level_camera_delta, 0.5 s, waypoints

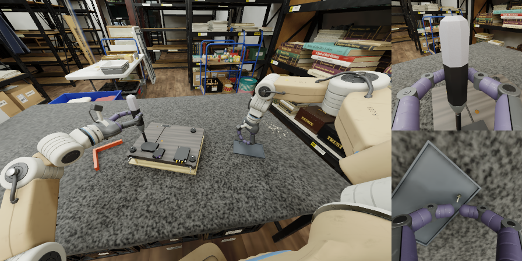R 245 477 496, -7 99 9, -42 -12 90, 6, tips 0 -11 130, 0 11 131. L -236 275 437, 45 11 89, 89 -2 -45, 25, tips 0 21 145, 0 -21 146. Base. Head -28 39. Camera 1258, 0 63 77, 100 0 0

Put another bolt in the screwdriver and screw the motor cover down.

R500500500500500500499t500500500i500500500 L500506500500500500486t500470485i500543474 B500500500
